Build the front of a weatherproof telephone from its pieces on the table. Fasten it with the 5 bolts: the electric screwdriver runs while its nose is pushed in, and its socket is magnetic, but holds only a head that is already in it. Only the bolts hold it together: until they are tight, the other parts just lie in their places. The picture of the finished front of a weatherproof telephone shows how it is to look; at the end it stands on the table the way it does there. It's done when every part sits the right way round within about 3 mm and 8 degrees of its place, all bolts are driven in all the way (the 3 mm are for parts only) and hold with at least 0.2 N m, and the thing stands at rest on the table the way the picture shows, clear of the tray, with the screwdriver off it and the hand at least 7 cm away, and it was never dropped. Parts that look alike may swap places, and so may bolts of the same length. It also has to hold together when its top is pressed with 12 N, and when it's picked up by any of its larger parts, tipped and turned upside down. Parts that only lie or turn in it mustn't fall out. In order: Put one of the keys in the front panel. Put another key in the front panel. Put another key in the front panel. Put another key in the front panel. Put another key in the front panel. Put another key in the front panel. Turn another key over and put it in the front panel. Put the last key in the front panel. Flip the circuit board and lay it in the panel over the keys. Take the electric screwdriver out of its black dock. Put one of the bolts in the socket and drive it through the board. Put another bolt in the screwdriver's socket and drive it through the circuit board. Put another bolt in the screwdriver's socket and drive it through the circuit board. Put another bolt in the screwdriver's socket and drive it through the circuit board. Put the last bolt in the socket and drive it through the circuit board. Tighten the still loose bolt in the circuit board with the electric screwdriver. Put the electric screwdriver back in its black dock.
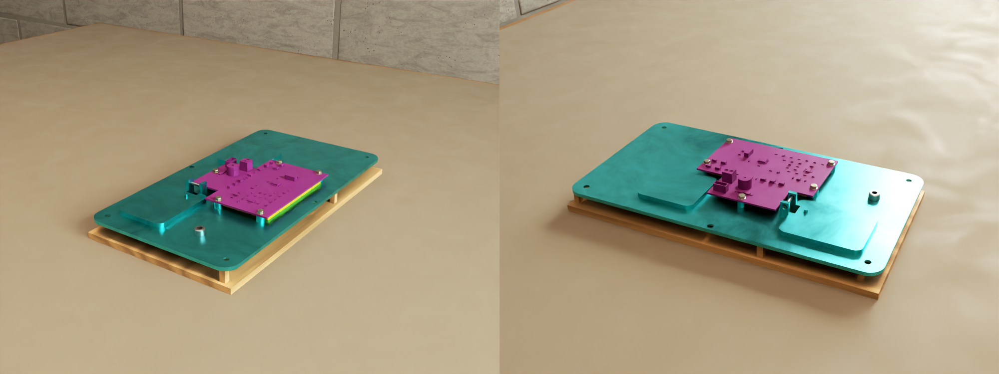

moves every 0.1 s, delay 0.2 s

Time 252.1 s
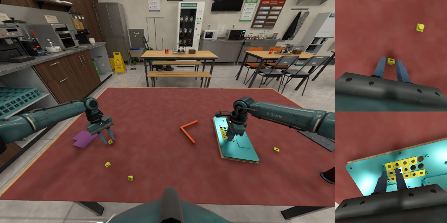C538 R581620349503600500518500598023e614545285 L421624346525594476430500428025e386552289

hold
L500500500500500500495
hold
L500500500500500500495
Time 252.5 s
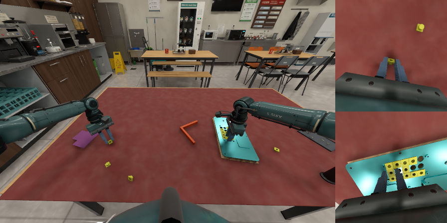C538 R581620349503600500518500598023e614545285 L421624346525594476430500428019e386552289

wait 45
R500499500
R500497500 L500498500
R500494500500500500511 L500495500
R499491499 L500491499
R496488498500500501500 L503487498500499500500
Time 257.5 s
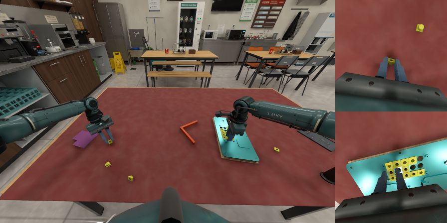C538 R581619349503600500518500598023e614545285 L421623346525594476430500428018e386552289

R491483497500499502500 L508483498499498498500
R485480495500499504500 L514481497498496496500
R477479492501499505500 L520480494497494495500
R470479489501498506500 L527478491497493493500e496493496
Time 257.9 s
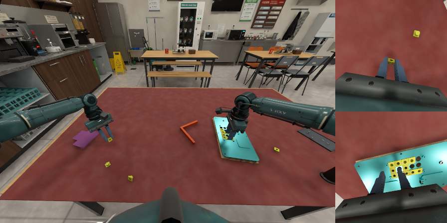C538 R578613347501600500517500599034e614543284 L423617345527593476432501427018e385550288

R464479487500498508500 L534478490497491491500
R460479486500498509500 L538481490496490490500
R459479485500498509500 L540483489495490490500
R460477486501498509500 L541484489496490490500
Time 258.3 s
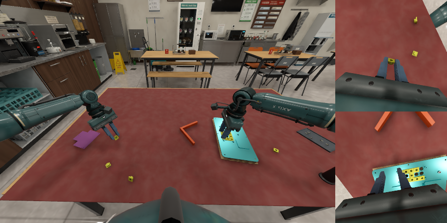C538 R564605343490600501515500599034e615541283 L436609341540588476442504419018e383549287

R460477485501497509500 L541485488496489490500e496500497
R460478485501497509500e497496504 L541486487496489490500
R459478485500498510500 L541486487496490490500e498502497
R459478485501498510500 L541486488496490489500
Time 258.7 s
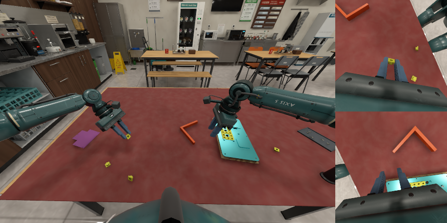C538 R544593335476597502510500599034e614539284 L457600335558578479459506409018e382548285

R460479483501497509500e493495507 L541487487496490489500
R461476484501497509500 L541484488496489490500
R462478485500498509500 L541485488496489490500
R464482487500498508500 L541485490496490490500
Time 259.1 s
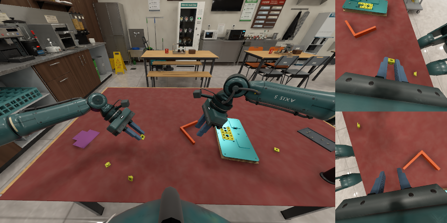C538 R528584329464593503507500600034e612537287 L473594330571568484472506404018e382551285

R467487489500498507500 L539484490496490490500e505501506
R473492491500499506500 L536485490497491491500
R480497494501499504500 L529486492498492493500
R486501497e494498505 L523489493498494494500
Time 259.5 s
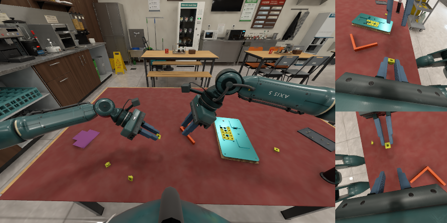C538 R512576324453588501504500600034e607535291 L491587326582556492489502401018e384551287

R492504499500500501500 L515493495498496496500
R496504500 L508496497499498498500
L504498499500499499500
R500501500
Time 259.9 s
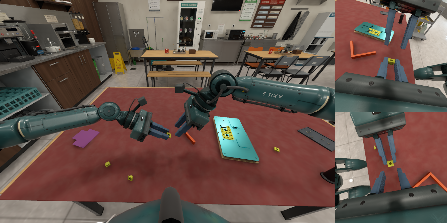C538 R507577322451587502503500600034e604535294 L500583323587550497497500400018e385551289

hold
hold
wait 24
R499501500500500500495
R497503500
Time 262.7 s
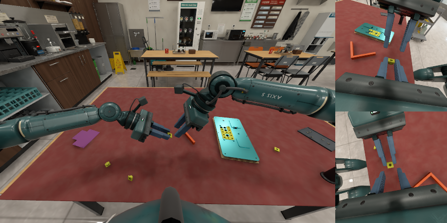C538 R507577322450587502503500600034e604535294 L500582323587549498497500400018e386551289

R495507500499500501500
R493511500
R492512500
R493510500
